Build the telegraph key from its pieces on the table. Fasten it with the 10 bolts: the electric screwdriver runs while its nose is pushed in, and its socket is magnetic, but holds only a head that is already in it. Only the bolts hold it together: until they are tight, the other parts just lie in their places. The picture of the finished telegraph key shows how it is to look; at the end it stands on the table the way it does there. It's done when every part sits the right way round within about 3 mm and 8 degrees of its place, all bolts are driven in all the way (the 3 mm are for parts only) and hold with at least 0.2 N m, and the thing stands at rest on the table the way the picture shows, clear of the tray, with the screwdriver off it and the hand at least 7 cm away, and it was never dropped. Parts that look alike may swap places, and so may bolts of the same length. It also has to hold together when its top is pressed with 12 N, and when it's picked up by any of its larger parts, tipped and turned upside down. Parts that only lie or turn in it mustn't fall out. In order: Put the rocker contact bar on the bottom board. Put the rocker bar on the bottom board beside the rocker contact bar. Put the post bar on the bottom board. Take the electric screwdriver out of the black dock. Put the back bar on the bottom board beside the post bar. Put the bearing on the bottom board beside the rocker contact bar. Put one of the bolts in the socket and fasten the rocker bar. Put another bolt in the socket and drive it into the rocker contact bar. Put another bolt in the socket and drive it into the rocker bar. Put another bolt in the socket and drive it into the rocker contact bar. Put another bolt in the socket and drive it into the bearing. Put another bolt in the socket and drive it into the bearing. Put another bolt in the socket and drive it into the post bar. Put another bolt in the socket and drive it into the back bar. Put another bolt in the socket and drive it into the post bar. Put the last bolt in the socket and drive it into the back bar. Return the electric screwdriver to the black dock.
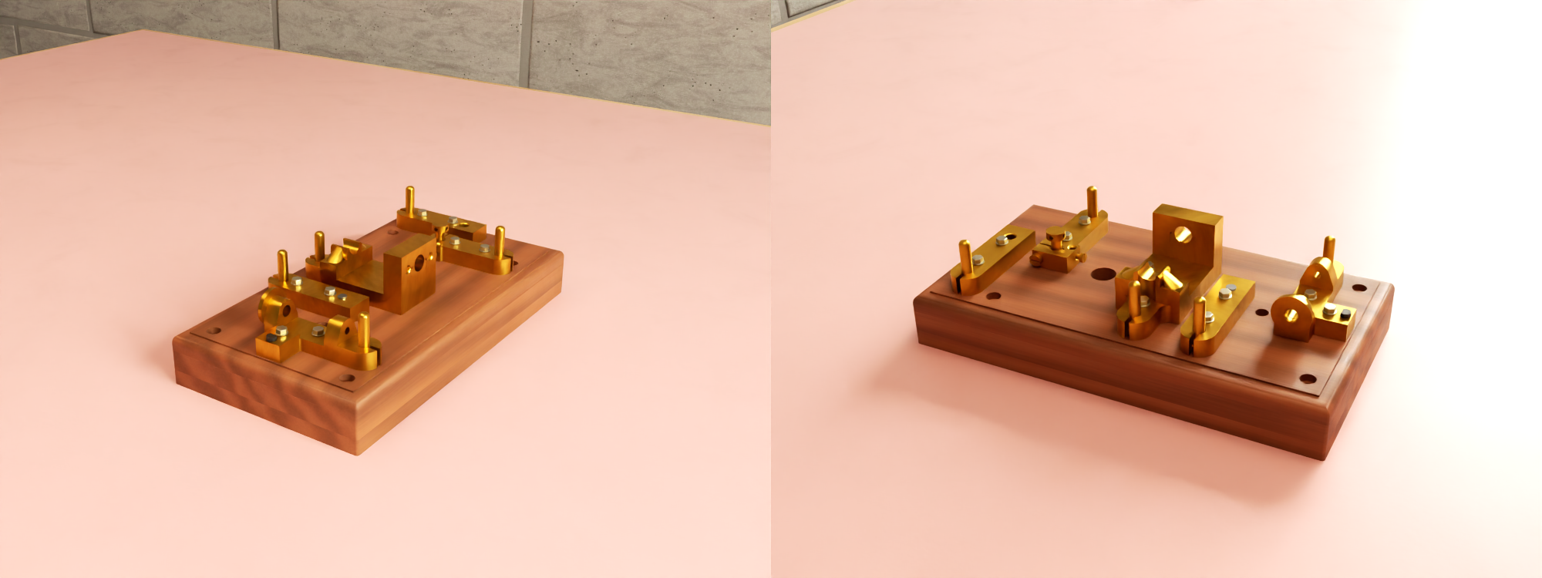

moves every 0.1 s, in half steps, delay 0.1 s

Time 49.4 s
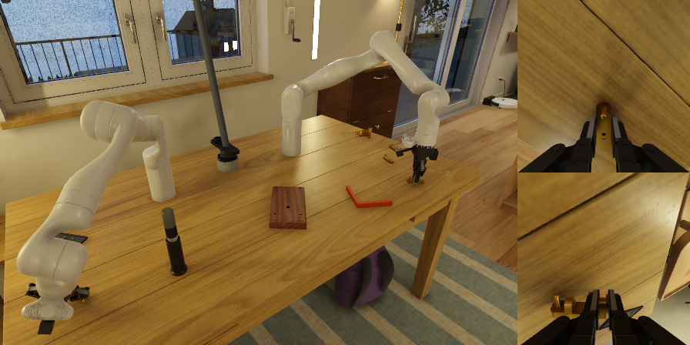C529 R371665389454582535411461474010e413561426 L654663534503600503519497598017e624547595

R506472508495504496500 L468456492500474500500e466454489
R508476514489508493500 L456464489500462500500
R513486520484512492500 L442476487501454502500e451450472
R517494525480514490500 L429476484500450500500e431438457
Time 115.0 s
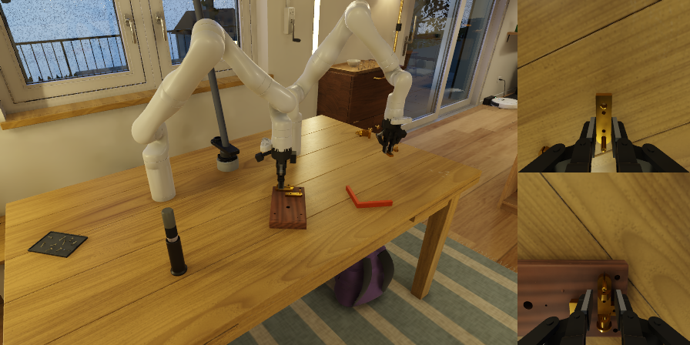C529 R515657514493600501506500600026e465526486 L640656584497600501403497476017e591518582

R489432493500506500500 L428474430502532499500
R478436482500514500534 L424474422500534500500
R465446464501524502500 L423478423501534502500
R454454450501532502500e434460500 L425482426501534502500
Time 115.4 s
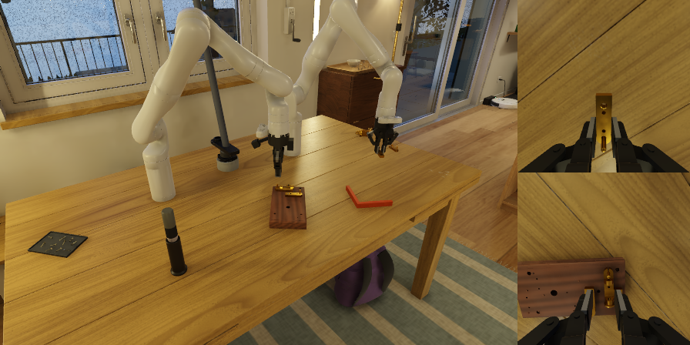C529 R511642511494600501513500599028e456519486 L625650569498600502400498499017e578511580

R441462440501540502500 L425484429500536500500
R434464438501544502500 L426482431500536500500
R432468432501546504500 L425482429498534501500
R433470430501546504500 L430482426498534501500e455492487
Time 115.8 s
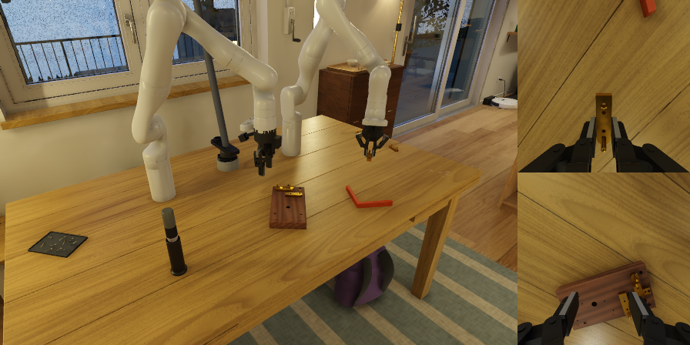C529 R498634499494600503542500591060e440510487 L608646554498600503403497526017e566507578

R435470429502546503500 L430482423500534500500
R436466431501546502500 L426482421501534502500
R441464427501546502500 L423482420500534500500
R446466423502546503500 L421486422500536500500
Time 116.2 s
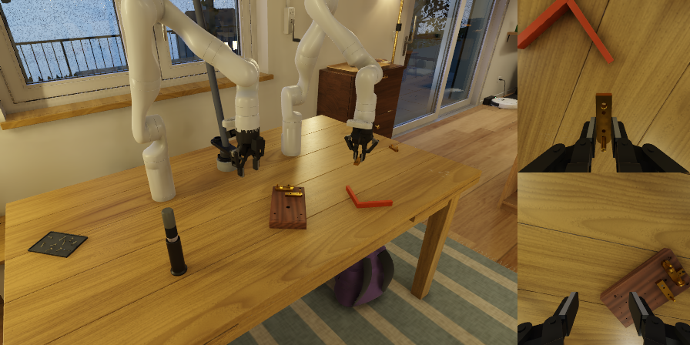C529 R484627485494600506570500571060e424504489 L593642538499600504413497549017e556506575

R452470416502546503500 L423488423498536501500
R458470413501546502500 L424492425498534501500
R453470410501546502500 L424496425498534501500
R443466410503546500500 L424500422500536500500
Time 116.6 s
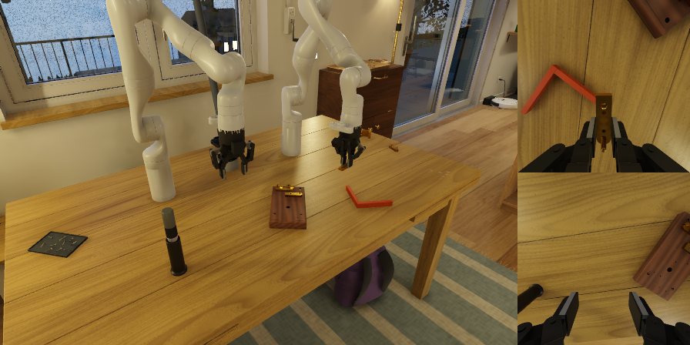C529 R474620468496599510590500543060e415502490 L576640522500600503429497570017e550506572

R432464416503546500500 L426502421500536500500e472518458
R426466424501544502500 L423500423500534500500
R422468432501544502500 L424502425500534500500
R421468437503546500500 L426504424498536501500
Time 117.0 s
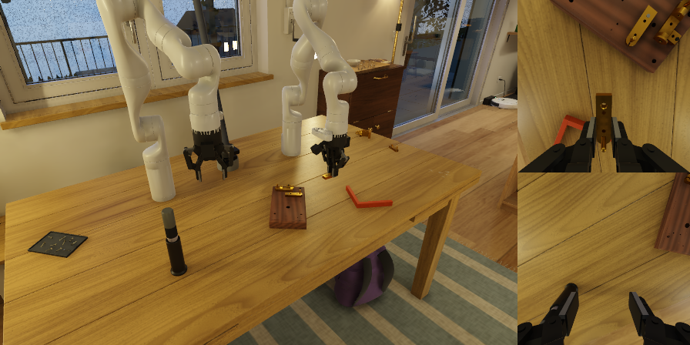C529 R460613451499599512599500510060e408501491 L560640506501600504450497586017e545510563

R419466441503546500500 L427504422498536501500
R415466447503546500500 L427502422500534500500
R416468454503546500500 L424500425500534500500
R417470458503546500500 L422500426500534500500
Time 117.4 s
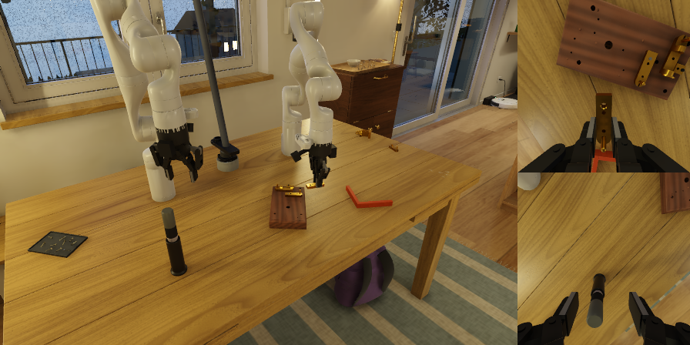C529 R443605439504599514597499475060e403500494 L545641489502600503474497597017e540516554

R422478459504542499500 L428502430498534501500e470538455
R430486456508540497500 L434506438498530501500
R445504459514534492500 L453516456500522500500
R455516462519528488500 L470526471500514500500
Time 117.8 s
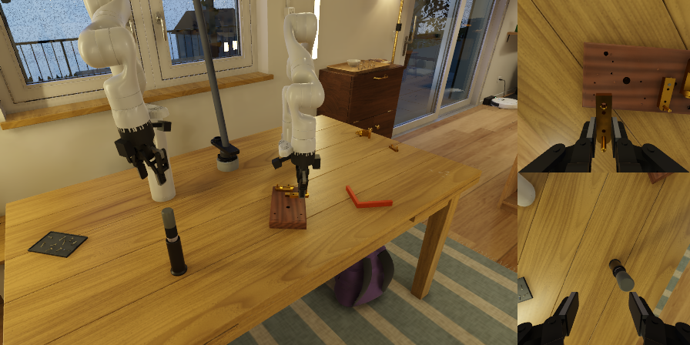C529 R428601431511598516584499446060e399500493 L530642475502600503497497600017e534524544

R465528469522524483500 L486538485
R471536472524522479500 L494542492498502501500
R472540474524520476500 L498542497
R472540474524518476500 L502540499
